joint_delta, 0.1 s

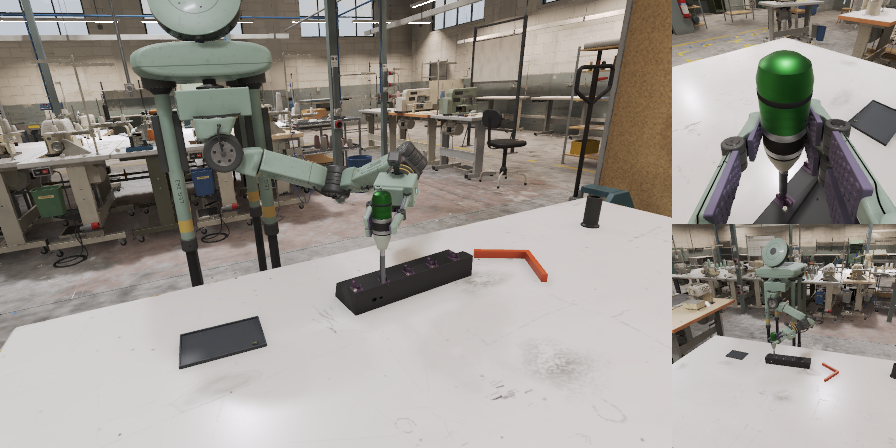R joints -84 67 68 92 61 60 51, 798 207 179, 67 -68 -31, -71 -70 1, 37. Torso joints 610. Base. Camera 1391 -131 429, -87 36 -34, 40 92 -6

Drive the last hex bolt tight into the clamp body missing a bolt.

R500501501499501501500484 B500500500
